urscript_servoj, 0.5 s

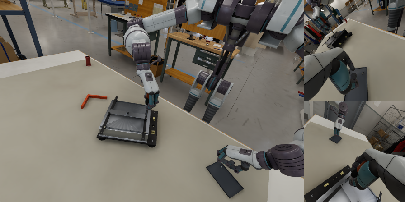R joints 55 53 -63 109 74 -55 -12, 589 -148 196, -2 0 -100, 50 87 -1, 21, tips 21 35 153, 34 76 154, 8 78 154. L joints 45 61 -65 95 103 -56 -75, 525 300 55, 0 -1 -100, -1 100 -1, 2, tips 24 -42 133, 27 -74 135, 9 -54 93. Torso joints 571. Base. Camera 1074 167 652, -68 -42 -60, -61 78 15
servoj([0.9586, 0.9313, -1.0942, 1.9097, 1.2924, -0.9638, -0.2147]) # right
rq_move(209) # right
set_thumb([0.021, 0.035, 0.153]) # right
set_index([0.034, 0.076, 0.154]) # right
set_middle([0.008, 0.078, 0.154]) # right
servoj([0.7921, 1.0621, -1.1325, 1.6529, 1.7956, -0.9690, -1.3046]) # left
rq_move(251) # left
set_thumb([0.024, -0.042, 0.133]) # left
set_index([0.027, -0.074, 0.135]) # left
set_middle([0.009, -0.054, 0.093]) # left
set_torso([0.571])
set_base([0.000, 0.000, 0.0000])

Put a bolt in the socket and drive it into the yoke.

servoj([0.9543, 0.9297, -1.0958, 1.9067, 1.2875, -0.9586, -0.2173]) # right
rq_move(241) # right
set_thumb([0.023, 0.061, 0.145]) # right
set_index([0.031, 0.066, 0.150]) # right
set_middle([0.009, 0.065, 0.148]) # right
servoj([0.7929, 1.0617, -1.1322, 1.6525, 1.7955, -0.9696, -1.3044]) # left
set_base([0.000, 0.000, -0.0001])
